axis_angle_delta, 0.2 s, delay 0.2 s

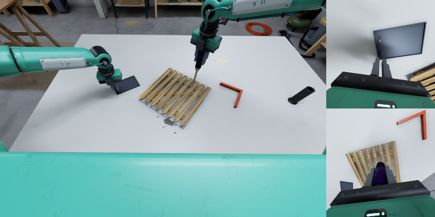R 633 -168 209, 0 -1 -100, -64 -77 1, 29. L 595 273 43, 0 0 -100, 18 -98 0, 8. Base. Camera 124 1 607, 52 0 -86, 1 -100 0

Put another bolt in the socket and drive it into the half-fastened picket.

right position: 0.0 -0.1 -0.4; gripper: 0.0
left position: 0.2 0.0 -0.5; rotation: -0.03 0.04 1.00 2.4; gripper: 1.1
base: 0.0 0.0 0.0
